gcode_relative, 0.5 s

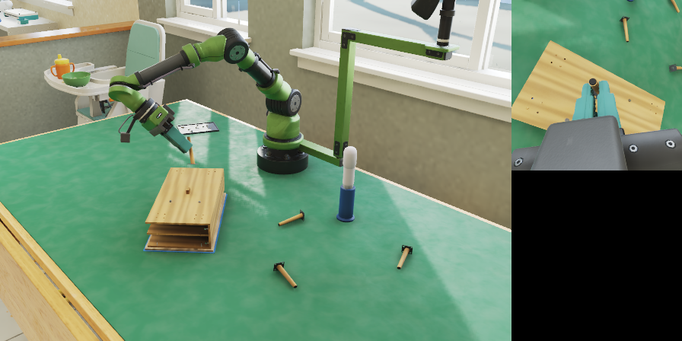R 402 43 185, -51 49 -71, 20 87 46, 8. Camera 1105 1139 717, -59 -68 -42, -76 66 0

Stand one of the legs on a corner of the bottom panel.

G91 G1 X-8.2 Y-78.7 Z-31.2 A-13.1 B14.3 C-26.5 S0.0
